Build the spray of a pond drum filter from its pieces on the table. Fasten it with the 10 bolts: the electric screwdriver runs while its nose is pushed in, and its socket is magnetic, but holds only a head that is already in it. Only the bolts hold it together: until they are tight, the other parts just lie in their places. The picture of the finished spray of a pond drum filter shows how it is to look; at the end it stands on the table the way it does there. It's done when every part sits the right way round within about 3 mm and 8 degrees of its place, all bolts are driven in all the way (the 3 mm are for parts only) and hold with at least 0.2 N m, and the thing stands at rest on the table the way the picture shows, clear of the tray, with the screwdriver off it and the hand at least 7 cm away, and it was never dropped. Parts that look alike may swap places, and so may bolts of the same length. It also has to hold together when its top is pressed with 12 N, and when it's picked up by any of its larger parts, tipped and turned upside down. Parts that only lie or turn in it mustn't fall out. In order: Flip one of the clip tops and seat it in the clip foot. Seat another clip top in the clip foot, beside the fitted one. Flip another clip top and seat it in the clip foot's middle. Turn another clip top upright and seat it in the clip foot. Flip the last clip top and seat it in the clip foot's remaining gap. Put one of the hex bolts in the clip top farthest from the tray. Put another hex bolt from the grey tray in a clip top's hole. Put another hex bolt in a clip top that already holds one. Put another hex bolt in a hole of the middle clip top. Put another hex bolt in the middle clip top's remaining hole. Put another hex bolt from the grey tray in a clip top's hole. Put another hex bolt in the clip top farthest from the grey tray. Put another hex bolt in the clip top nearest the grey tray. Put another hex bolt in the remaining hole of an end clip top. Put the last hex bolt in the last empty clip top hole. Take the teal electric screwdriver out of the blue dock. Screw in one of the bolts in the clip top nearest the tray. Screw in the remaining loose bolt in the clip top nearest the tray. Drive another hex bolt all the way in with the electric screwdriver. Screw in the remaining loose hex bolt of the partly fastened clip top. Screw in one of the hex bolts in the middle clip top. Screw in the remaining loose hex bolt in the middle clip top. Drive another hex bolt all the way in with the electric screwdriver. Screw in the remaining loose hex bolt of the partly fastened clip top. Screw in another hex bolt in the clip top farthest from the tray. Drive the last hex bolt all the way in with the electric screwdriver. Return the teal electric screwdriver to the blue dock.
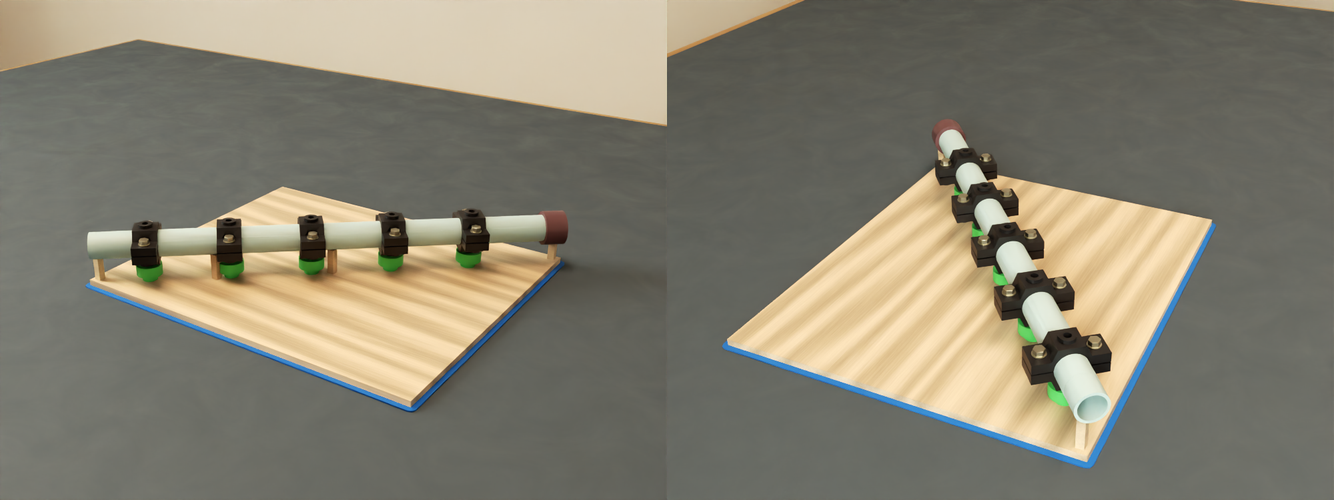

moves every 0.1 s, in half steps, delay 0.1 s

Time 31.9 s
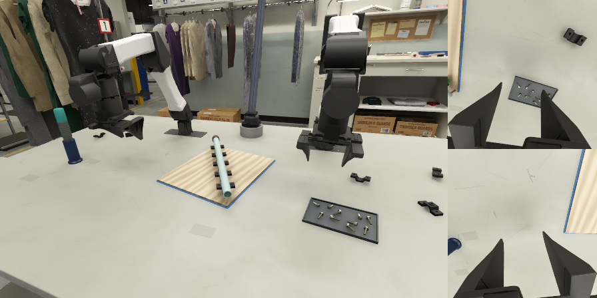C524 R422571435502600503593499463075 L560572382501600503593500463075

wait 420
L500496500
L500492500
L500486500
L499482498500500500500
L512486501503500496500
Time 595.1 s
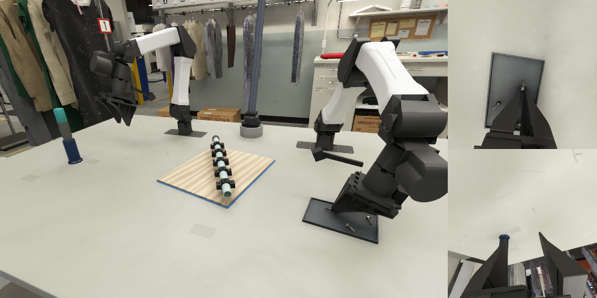C524 R403566464471589465577500436061 L560594365480596520551493586008

L496476497495504503500
L485476496489512505500
L470478497481524511500
L453482500473538517500
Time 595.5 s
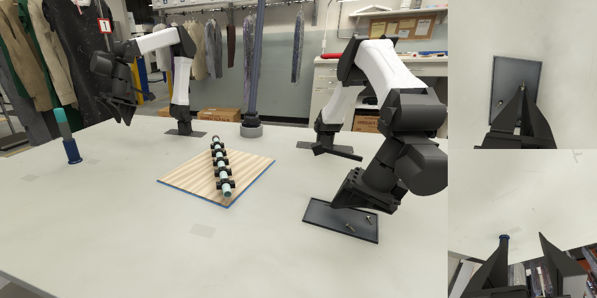C524 R403566464471589465577500436061 L559591365479596518556497583008

L442486503464550521500
L432490505456560523500
L428490507450568526500
L427488510447570525500
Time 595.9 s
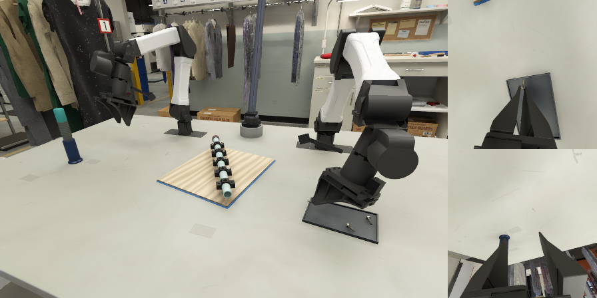C524 R403566464471589465577500436061 L547590365469595502580525555008

L427486514447570523500
L428484516447568523500
L429482518444568522500
L432480521443568520500
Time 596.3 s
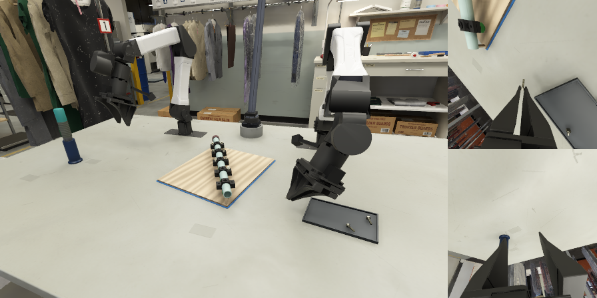C524 R403566464471589465577500436061 L534588367454588489588547507008

L432476525440566519500
L433474527440564519500
L435472531439564520500
L436468532437562521500
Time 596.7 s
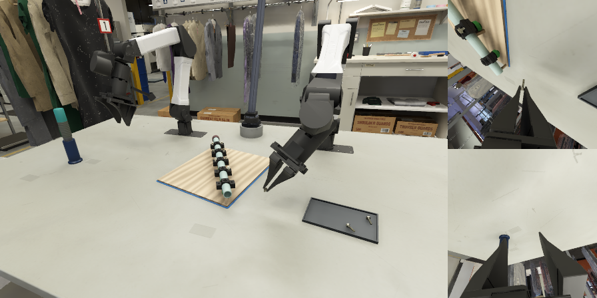C524 R403566464471589465577500436061 L519584372433572481567547443008

L439466535439558520500
L445466537442552518500
L453474536448544516500
L461482534456536514500
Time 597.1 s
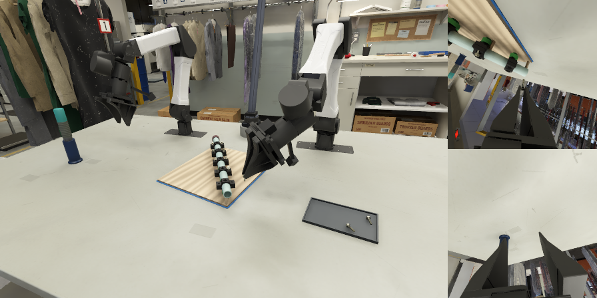C524 R403566464471589465577500436061 L509579377420557483537525411008

L469498528468526511500
L479514521480516505500
L487522515490508502500
L492520511
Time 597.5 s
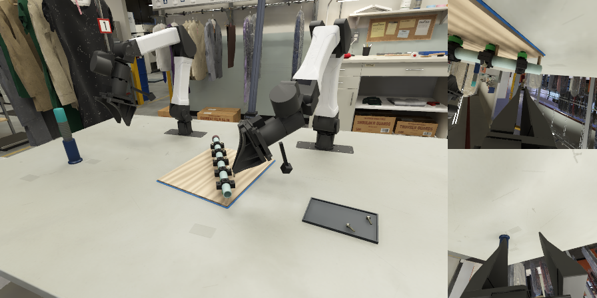C524 R403566464471589465577500436061 L502579383413548486518505402008

L496518506
L498514505
L500512504
hold
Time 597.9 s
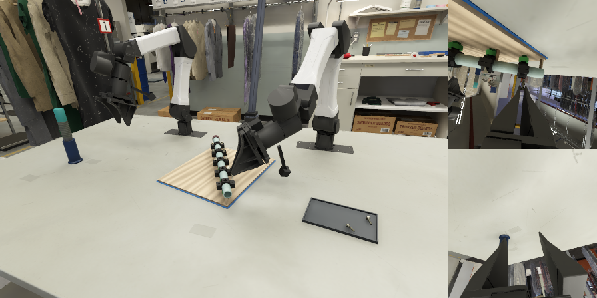C524 R403566464471589465577500436061 L501581384413547487517504402008

hold
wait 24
L499510503
L499512503
L500512504
